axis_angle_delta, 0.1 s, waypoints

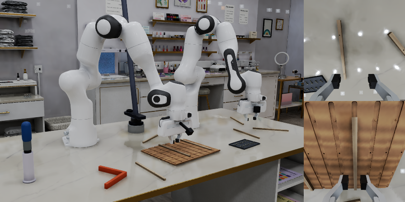R 432 -36 63, -1 -1 -100, 11 -99 1, 22. L 384 570 92, 0 0 -100, 10 99 0, 52. Camera 1574 -922 509, -82 54 -17, 55 84 1

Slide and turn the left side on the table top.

right position: 0.0 0.0 -0.2; rotation: 0.02 -0.07 1.00 0.4
left position: -1.0 1.5 -1.2; rotation: 0.17 0.00 0.99 1.1
